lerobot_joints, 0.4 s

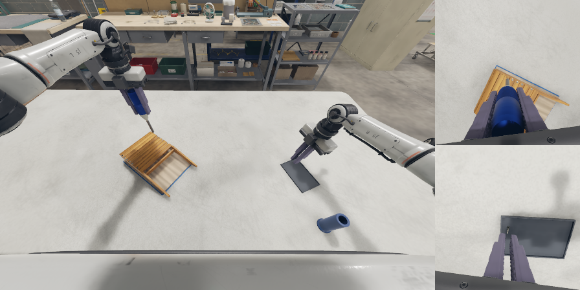R joints 54 50 -62 70 -99 82 88, 502 -356 38, -5 19 -98, -96 -28 0, 10. L joints 89 30 -84 48 -94 93 17, 622 310 219, 1 0 -100, -1 -100 0, 37. Torso joints 398. Base. Head 0 52. Camera 146 0 600, 62 0 -79, 0 -100 0
{"right_j1.pos": 53.6, "right_j2.pos": 50.1, "right_j3.pos": -62.0, "right_j4.pos": 70.2, "right_j5.pos": -99.5, "right_j6.pos": 81.6, "right_j7.pos": 87.8, "right_grip.pos": 8, "left_j1.pos": 89.2, "left_j2.pos": 30.3, "left_j3.pos": -84.4, "left_j4.pos": 47.8, "left_j5.pos": -94.2, "left_j6.pos": 93.1, "left_j7.pos": 16.9, "left_grip.pos": 29, "t1.pos": 398.3, "forward.pos": 0.0, "left.pos": 0.0, "turn_left.pos": 0.0, "pan.pos": 0.1, "tilt.pos": 52.0}

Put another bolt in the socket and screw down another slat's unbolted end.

{"right_j1.pos": 53.6, "right_j2.pos": 50.1, "right_j3.pos": -62.0, "right_j4.pos": 70.3, "right_j5.pos": -99.5, "right_j6.pos": 81.6, "right_j7.pos": 87.9, "right_grip.pos": 8, "left_j1.pos": 88.7, "left_j2.pos": 29.4, "left_j3.pos": -84.5, "left_j4.pos": 45.8, "left_j5.pos": -94.4, "left_j6.pos": 92.3, "left_j7.pos": 15.9, "left_grip.pos": 0, "t1.pos": 398.4, "forward.pos": -0.1, "left.pos": 0.0, "turn_left.pos": 0.0, "pan.pos": 0.2, "tilt.pos": 52.1}
